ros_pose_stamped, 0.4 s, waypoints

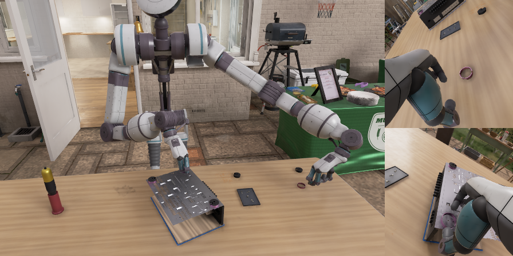R 500 63 113, 0 16 -99, 99 14 2, 29, tips 24 24 133, 25 92 135, 9 54 92. L 602 689 40, 1 0 -100, -26 97 0, 28, tips 24 -24 133, 25 -92 135, 9 -54 93. Base. Camera 1485 -25 782, -90 12 -42, 13 99 -1
right_pose: {position: {x: 0.5004, y: 0.0629, z: 0.1125}, orientation: {x: -0.653, y: -0.754, z: -0.059, w: 0.052}}
right_gripper: {position: 0.0287}
right_thumb: {thumb_x: 0.0238, thumb_y: 0.0242, thumb_z: 0.1329}
right_index: {index_x: 0.0246, index_y: 0.0921, index_z: 0.1349}
right_middle: {middle_x: 0.0086, middle_y: 0.0544, middle_z: 0.0924}
left_pose: {position: {x: 0.6022, y: 0.6886, z: 0.0399}, orientation: {x: -0.130, y: 0.992, z: 0.000, w: 0.006}}
left_gripper: {position: 0.0282}
left_thumb: {thumb_x: 0.0240, thumb_y: -0.0244, thumb_z: 0.1333}
left_index: {index_x: 0.0245, index_y: -0.0919, index_z: 0.1348}
left_middle: {middle_x: 0.0088, middle_y: -0.0543, middle_z: 0.0927}
base: {forward: 0.0000, left: 0.0000, turn_left: 0.000}

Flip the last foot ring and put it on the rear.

right_pose: {position: {x: 0.5002, y: 0.0629, z: 0.1126}, orientation: {x: -0.652, y: -0.754, z: -0.060, w: 0.053}}
right_gripper: {position: 0.0288}
right_thumb: {thumb_x: 0.0239, thumb_y: 0.0243, thumb_z: 0.1329}
right_index: {index_x: 0.0244, index_y: 0.0922, index_z: 0.1347}
right_middle: {middle_x: 0.0086, middle_y: 0.0545, middle_z: 0.0926}
left_pose: {position: {x: 0.6091, y: 0.6862, z: 0.0385}, orientation: {x: -0.084, y: 0.996, z: 0.004, w: 0.002}}
left_gripper: {position: 0.0286}
left_thumb: {thumb_x: 0.0240, thumb_y: -0.0245, thumb_z: 0.1333}
left_index: {index_x: 0.0244, index_y: -0.0918, index_z: 0.1348}
left_middle: {middle_x: 0.0088, middle_y: -0.0543, middle_z: 0.0928}
base: {forward: 0.0001, left: 0.0000, turn_left: 0.000}
